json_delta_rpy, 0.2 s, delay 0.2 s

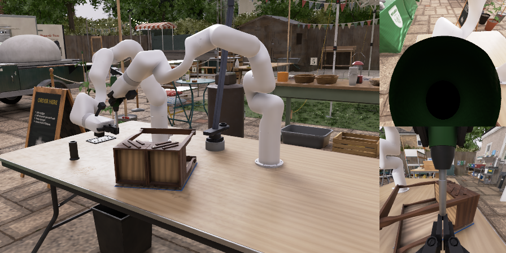R 479 -219 177, 0 99 -13, 100 0 0, 2. L 480 -188 313, -7 -76 -64, -100 9 0, 29. Camera 1466 958 544, -77 -59 -23, -60 80 -3

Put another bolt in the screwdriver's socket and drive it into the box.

{"right": {"position": {"x": -0.1, "y": -0.4, "z": -0.5}, "grip": 0.19}, "left": {"grip": 0.00}}
